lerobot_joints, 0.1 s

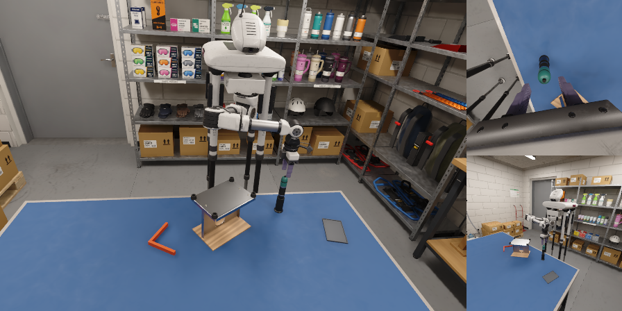R joints 40 102 -87 123 -79 87 -6, 610 153 1006, 0 0 -100, 100 -1 0, 56. Torso joints 690. Base. Camera 1636 -299 1700, -85 16 -50, 14 99 7
{"j1.pos": 39.9, "j2.pos": 101.5, "j3.pos": -86.5, "j4.pos": 123.3, "j5.pos": -78.8, "j6.pos": 86.9, "j7.pos": -6.2, "grip.pos": 51, "t1.pos": 689.8, "forward.pos": 0.0, "left.pos": 0.0, "turn_left.pos": 0.0}

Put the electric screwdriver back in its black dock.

{"done": true}
